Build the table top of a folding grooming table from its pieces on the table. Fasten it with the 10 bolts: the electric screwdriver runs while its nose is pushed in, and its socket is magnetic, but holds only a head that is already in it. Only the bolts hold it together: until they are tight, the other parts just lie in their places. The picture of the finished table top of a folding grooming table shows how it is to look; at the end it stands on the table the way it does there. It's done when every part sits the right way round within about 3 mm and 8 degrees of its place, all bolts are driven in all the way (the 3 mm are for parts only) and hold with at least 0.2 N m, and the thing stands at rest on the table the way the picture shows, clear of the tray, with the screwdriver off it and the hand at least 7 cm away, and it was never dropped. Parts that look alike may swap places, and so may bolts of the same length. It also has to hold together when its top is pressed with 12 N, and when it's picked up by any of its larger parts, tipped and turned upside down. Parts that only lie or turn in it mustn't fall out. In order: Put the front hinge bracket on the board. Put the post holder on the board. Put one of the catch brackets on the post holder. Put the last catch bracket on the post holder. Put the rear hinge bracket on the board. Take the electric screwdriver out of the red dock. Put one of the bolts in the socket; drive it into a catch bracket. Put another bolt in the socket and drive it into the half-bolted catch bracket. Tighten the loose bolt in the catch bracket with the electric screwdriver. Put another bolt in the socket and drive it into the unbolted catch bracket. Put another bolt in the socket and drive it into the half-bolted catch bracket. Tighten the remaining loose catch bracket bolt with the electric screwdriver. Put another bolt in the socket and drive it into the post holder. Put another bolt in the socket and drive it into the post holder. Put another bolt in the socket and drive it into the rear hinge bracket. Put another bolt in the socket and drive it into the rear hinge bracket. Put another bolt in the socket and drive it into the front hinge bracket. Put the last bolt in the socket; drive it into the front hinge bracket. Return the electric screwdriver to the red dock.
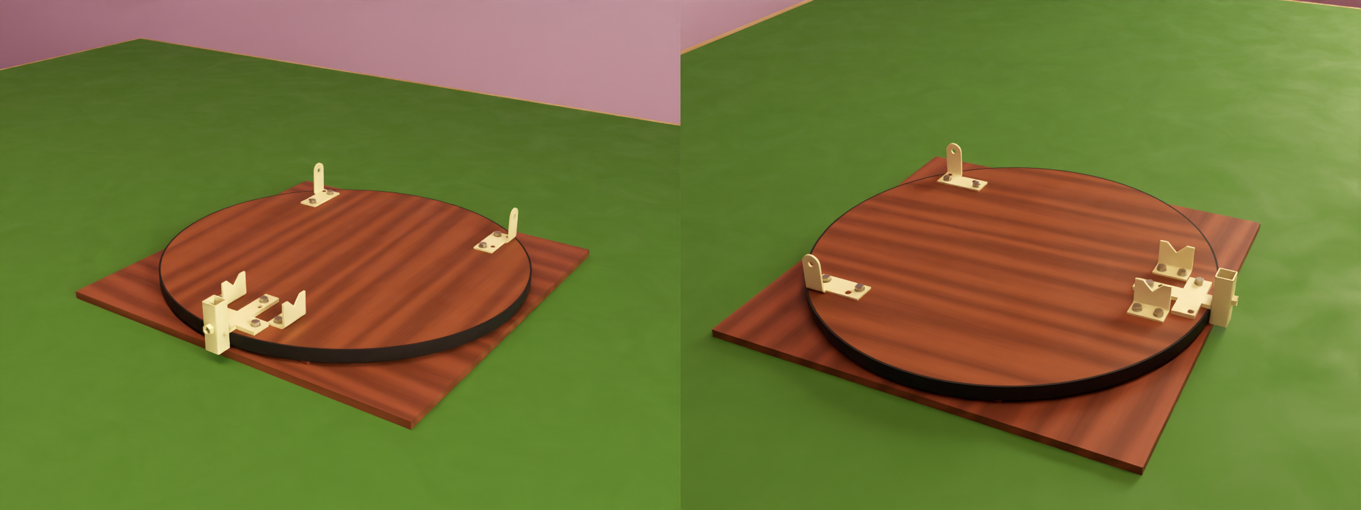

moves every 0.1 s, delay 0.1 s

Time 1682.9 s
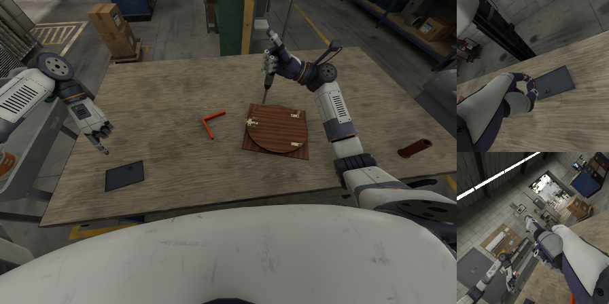C560 R527568370409490460462483591000t568594580i522535564m505532559r489529555l473535567e597606292 L391613331493599512448486584000t533423594i529390621m506460564r490462559l478462555e371564271

L502511501e501500501
L504522502e502500503
L506532503
L507537503
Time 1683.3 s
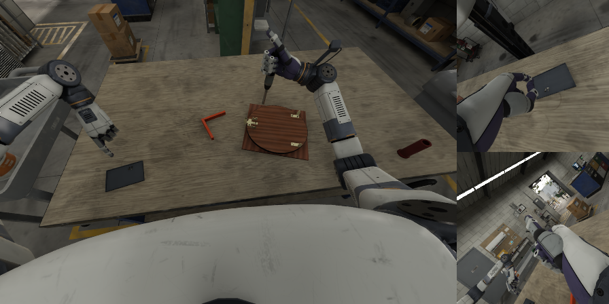C560 R527569370409490460462483591000t568594580i522535564m505532559r489529555l473535567e597606292 L392620332493599512448486584000t533423594i529390621m506460564r490462559l478462554e372565271

L505537503
L502533502
L501528500
L500523498
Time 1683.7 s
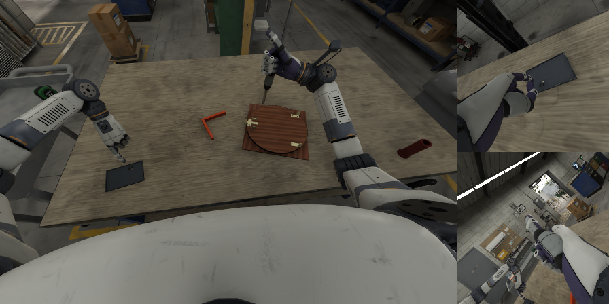C560 R527569370409490460462483591000t568594580i522535564m505532559r489529555l473535567e597606292 L394634333493599511447487584000t533423594i529390621m506460564r490462559l478462554e374570273

L500517499
L500512499
L500506500
hold
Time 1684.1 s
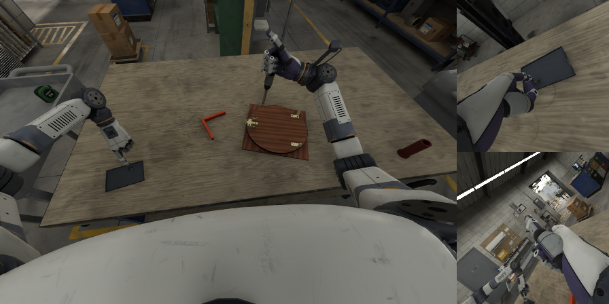C560 R527569370409490460462483591000t568594580i522535564m505532559r489529555l473535567e597606292 L394641333493599511448486584000t533423594i529390621m506460564r490462559l478462554e375573274

hold
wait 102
L498501499
L495503498
L493505498
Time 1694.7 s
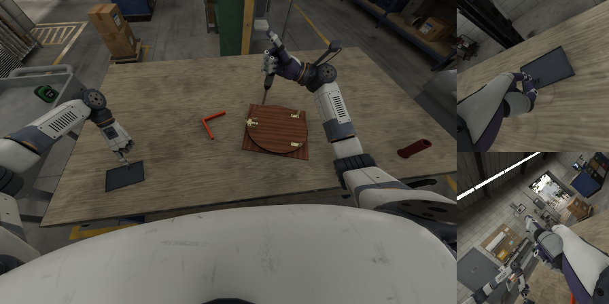C560 R527569370409490460462483591000t568594580i522535564m505532559r489529555l473535567e596606292 L393641333493599512448486584000t533423594i529390621m506460564r490462559l478462554e375573273

L494506498
L496505499
hold
hold
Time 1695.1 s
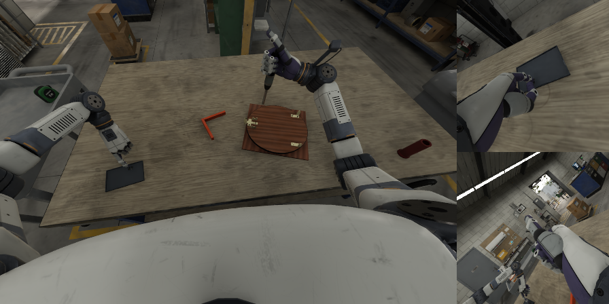C560 R527569370409490460462483591000t568594580i522535564m505532559r489529555l473535567e597606292 L391643332493599512447486584000t533423594i529390621m506460564r490462559l478462554e375574273

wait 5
L500502500
L500504500
L500505499e499498501
L500504499
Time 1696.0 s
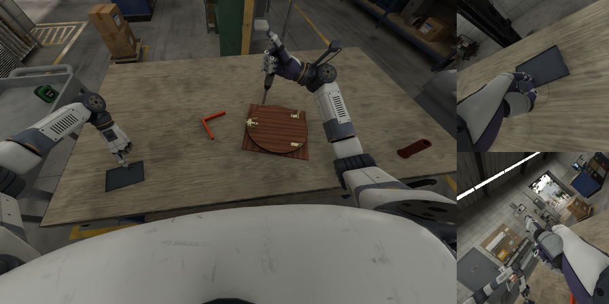C560 R527569370409490460462483591000t568594580i522535564m505532559r489529555l473535567e597606292 L391644332493599512447486584000t533423594i529390621m506460564r490462559l478462554e376574273

L500503500
L500504500
L500500500
hold
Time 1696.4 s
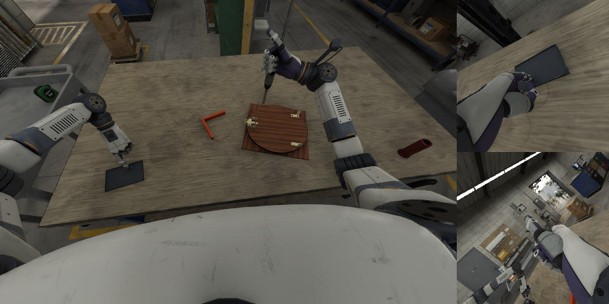C560 R527568370409490460462483591000t568594580i522535564m505532559r489529555l473535567e597606292 L391645332493599511447487584000t533423594i529389621m506460564r490462559l478462554e375573274

hold
hold
hold
hold
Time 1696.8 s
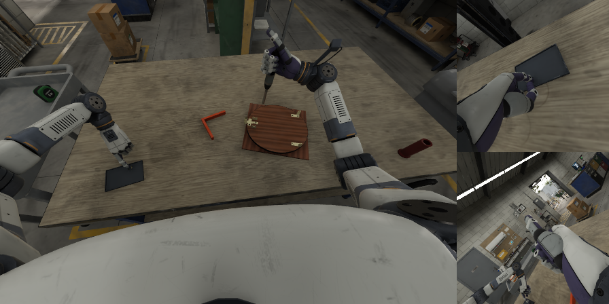C560 R527568370409490460462483591000t568594580i522535564m505532559r489529555l473535567e597606292 L391645332493599512447486584000t533423594i529390621m506460564r490462559l478462554e375573274

hold
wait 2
L500500496
L501500492
L501500489
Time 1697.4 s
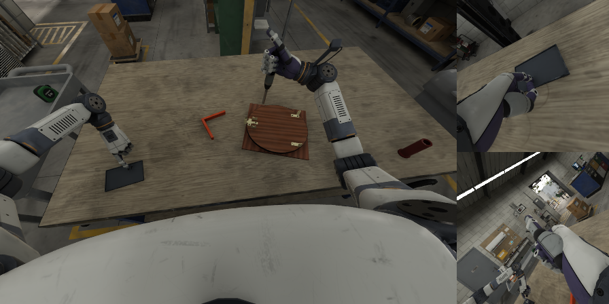C560 R527568370409490460462483591000t568594580i522535564m505532559r489529555l473535567e597606292 L391645331493599512448486584000t533423594i529390621m506460564r490462559l478462554e375573273

L501500488
L501499488
L502498489
L502495493
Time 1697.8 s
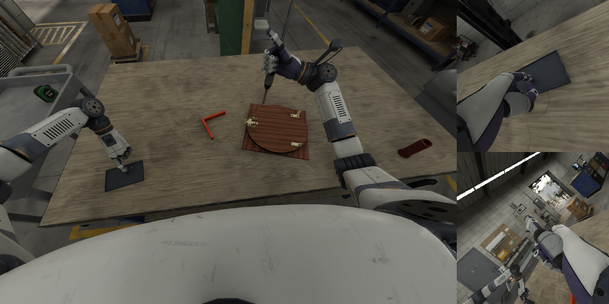C560 R527568370409490460462483591000t568594580i522535564m505532559r489529555l473535567e597606292 L392644326493599512448486584000t533423594i529390621m506460564r490462559l478462554e373573269

L502492497
L502489500
L502488501
L502488501
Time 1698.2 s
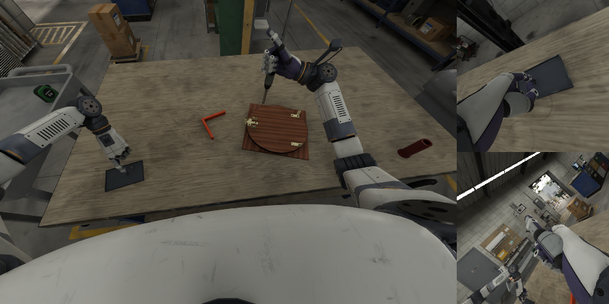C560 R527568370409490460462483591000t568594580i522535564m505532559r489529555l473535567e597606292 L392641325493599512448486584000t533423594i529390621m506460564r490462559l478462554e371571267

L502489501
L502489501
L502488501
L502488501
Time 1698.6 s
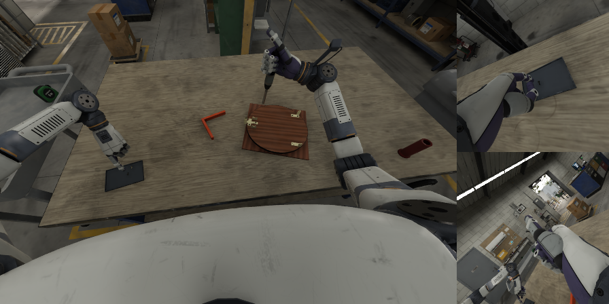C560 R527568370409490460462483591000t568594580i522535564m505532559r489529555l473535567e597606292 L393636326493599512448486584000t533423594i529390621m506460564r490462559l478462554e371570267

L502487502
L502487502
L502488501
L502489501
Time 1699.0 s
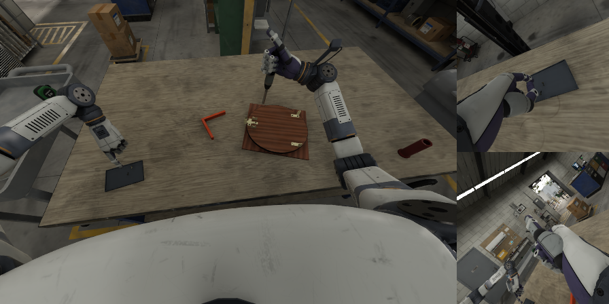C560 R527568370409490460462483591000t568594580i522535564m505532559r489529555l473535567e597606292 L394631326493599512448486584000t533423594i529390621m506460564r490462559l478462554e370569267

L502489502
L501492501
hold
L500499500
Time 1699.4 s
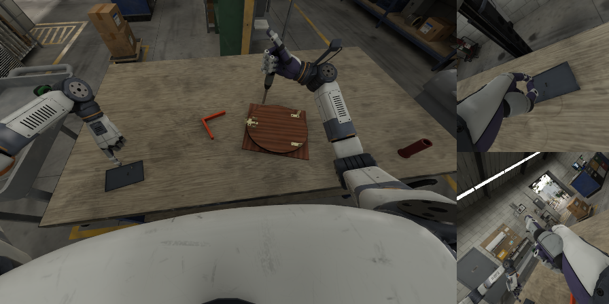C560 R527568370409490460462483591000t568594580i522535564m505532559r489529555l473535567e597606292 L395627327493599512448486584000t533423594i529390621m506460564r490462559l478462554e370567268

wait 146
Lt500502503i499501500
Lt498515516i495501501m500499502
Lt493543530i491503502m500499505r500500502l500500501
Lt489570527i491504502m500497508r500498505l501500502
Lt487570513i493503502m500498507r500499504l501499504
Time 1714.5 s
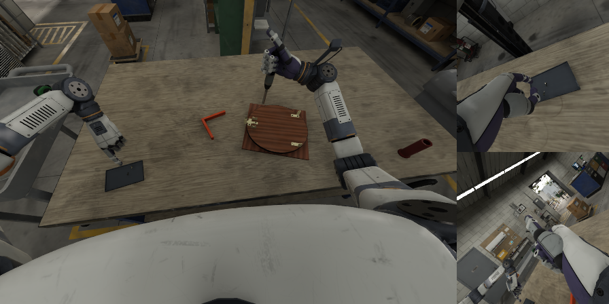C560 R527568370409490460462483591000t568594580i522535564m505532559r489529555l473535567e597606292 L395627327493599512448486584000t531439612i524391622m506459566r490462559l478462554e370567268

Lt489544501i495502501m500498505r500499503
Lt493521496r500500502
Lt496510497l500500501
Lr500499501l500500501
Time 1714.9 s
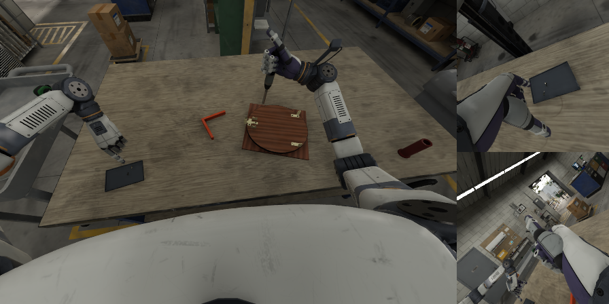C560 R527568370409490460462483591000t568594580i522535564m505532559r489529555l473535567e597606292 L395627327493599512448486584065t517506625i516394624m506457574r490461564l479461558e370567268

Lr500499501
hold
Lt500491501i500504501r500499501
hold
Lt500492501i500505501
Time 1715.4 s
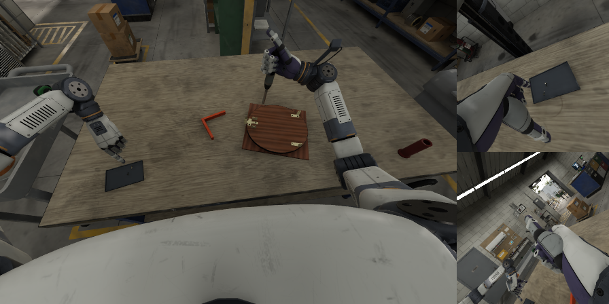C560 R527568370409490460462483591000t568594580i522535564m505532559r489529555l473535567e597606292 L395627327493599512448486584068t515510624i515396624m506457574r490460565l479461559e370567268

Lt499494500i499507500
Lt499495500i499507500
Lt500495500i500506500
Lt500496497i500506498
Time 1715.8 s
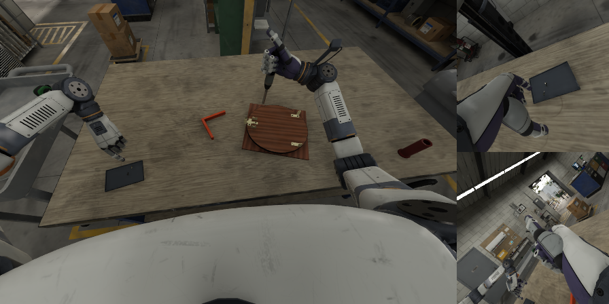C560 R527568370409490460462483591000t568594580i522535564m505532559r489529555l473535567e597606292 L395627327493599512448486584053t515499624i515405625m506457574r491460566l479461559e370567268

Lt500495494i500506496
Lt500495493i500506493
Lt500497494i500505492
Lt500494491i500504493
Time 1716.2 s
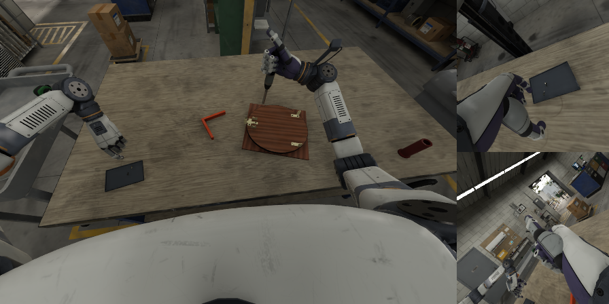C560 R527568370409490460462483591000t568594580i522535564m505532559r489529555l473535567e597606292 L395627327493599512448486584043t515493619i515414621m506457574r491460566l479461559e370567268

Lt500494491i500504492
Lt501494492i501504492
Lt501495495i501504494
Lt501495498i501505498
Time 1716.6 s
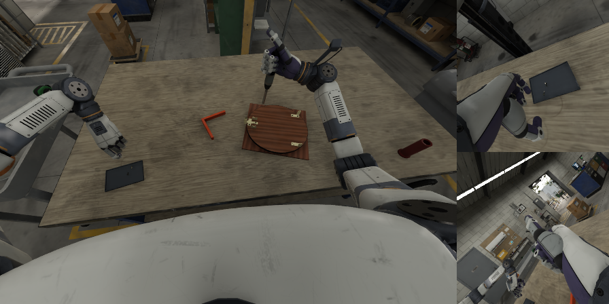C560 R527568370409490460462483591000t568594580i522535564m505532559r489529555l473535567e597606292 L395627327493599512448486584032t516485609i515420610m506457574r491460566l479461559e370567268

Lt501495499i501505500
Lt500495500i500505500
Li500505500
Lt500498500i500505500
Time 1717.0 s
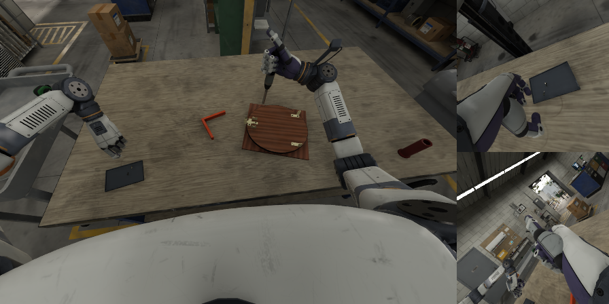C560 R527568370409490460462483591000t568594580i522535564m505532559r489529555l473535567e597606292 L395627327493599512448486584023t517479606i517426608m506457574r491460566l479461559e370567268

Li501505500
Lt501499500i501505500
Lt501497500i501505500
Lt500496500i500505500
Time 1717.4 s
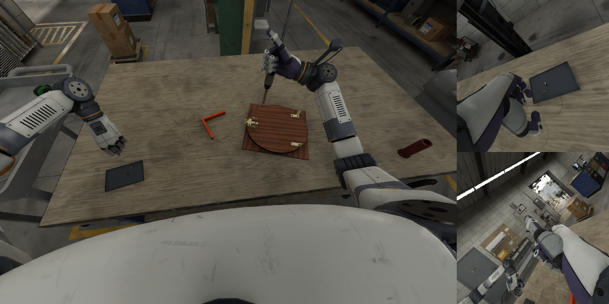C560 R527568370409490460462483591000t568594580i522535564m505532559r489529555l473535567e597606292 L395627327493599512448486584018t517477607i517432608m506457574r491460566l479461559e370567268

Lt500496500i500505500
Lt500496500i500505500
Li501505500
Lt501497500i501505500
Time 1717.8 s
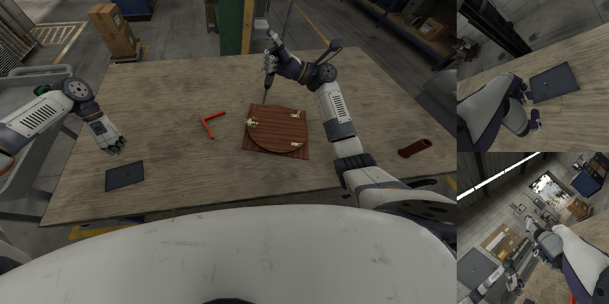C560 R527568370409490460462483591000t568594580i522535564m505532559r489529555l473535567e597606292 L395627327493599512448486584010t517472607i518438608m506457574r491460566l479461559e370567268

Lt500496500
Lt500496500i500503500
Lt500496500
Lt500496500
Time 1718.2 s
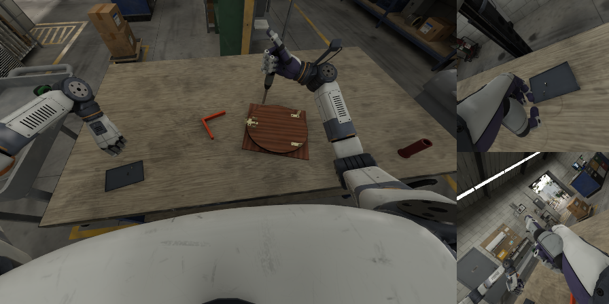C560 R527568370409490460462483591000t568594580i522535564m505532559r489529555l473535567e597606292 L395627327493599512448486584003t517468607i519443608m506457574r491460566l479461559e370567268

Lt500496500
Lt500500499i500501499
Lt501497497i501505497m500500499r500500499l500499499
Lt501494496i502508496m500500497r500500497l501499498
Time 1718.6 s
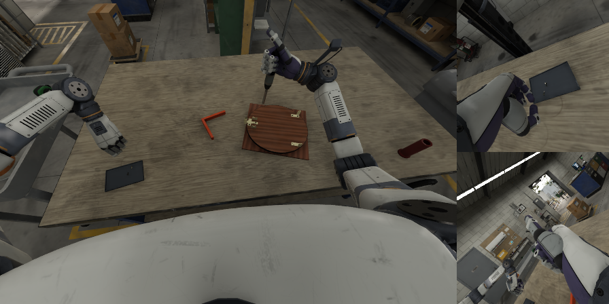C560 R527568370409490460462483591000t568594580i522535564m505532559r489529555l473535567e597606292 L395627327493599512448486584000t517464607i519444608m506457574r491460566l479461559e370567268

Lt501493496i502508496l501499497
Lt499501502i499496502m500500502r500500501l500500501
hold
hold
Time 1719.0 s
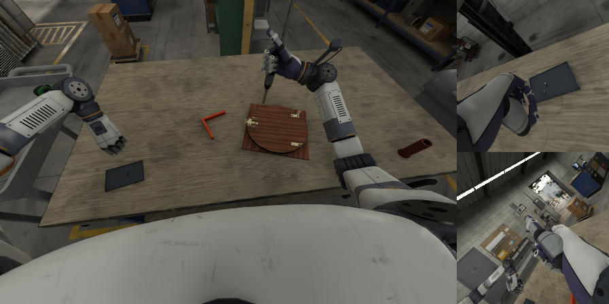C560 R527568370409490460462483591000t568594580i522535564m505532559r489529555l473535567e597606292 L395627327493599512448486584000t518461604i520448606m506457572r491460564l479460557e370567268

Ll500500501
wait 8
R499499499
R493494496500498502500 L500501497499494500500
R485488491500496504500 L501502495497486499500
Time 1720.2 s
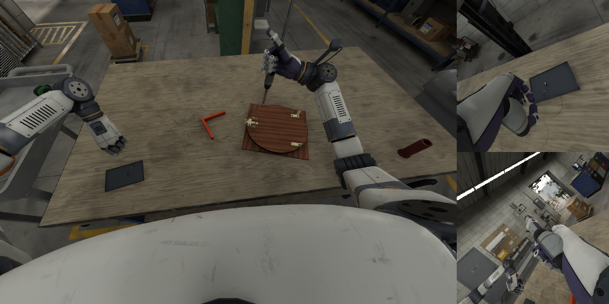C560 R526568370409490460461483591000t568594580i522535564m505532559r489529555l473535567e597606292 L395627327493599512447486584000t517462606i519444608m506457574r491460566l478461559e370567268

R475481487501494507500 L500503492495477498500
R469477484501493509500 L500503491494471498500e494498488
R466474483500492511500 L500504490493468498500
R466474483500492511500 L501504490493468498500
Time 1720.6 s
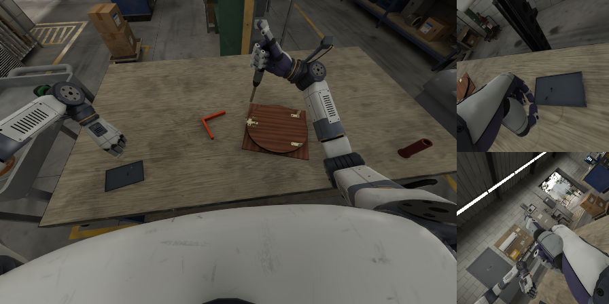C560 R516560365415480452456478587000t568594580i522535564m505532559r489529555l473535567e591608294 L395628324492600501422493562000t517462606i519444608m506457574r491460566l478461559e369568264

R467475483500492510500 L501504490493468498500
R470477485500493509500 L501504490493468498500
R473480486500494508500 L502504489493467498500
R476482487501494507500 L502504489493468498500
